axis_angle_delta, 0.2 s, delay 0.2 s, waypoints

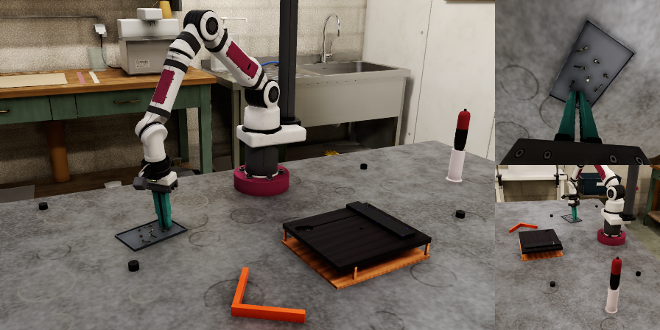R 160 -338 18, -8 8 -99, -71 -70 0, 6. Camera 1182 -538 537, -87 36 -34, 38 92 0

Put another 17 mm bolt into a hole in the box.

position: 1.4 0.2 2.2; rotation: 0.11 0.09 0.99 10.1; gripper: 0.0
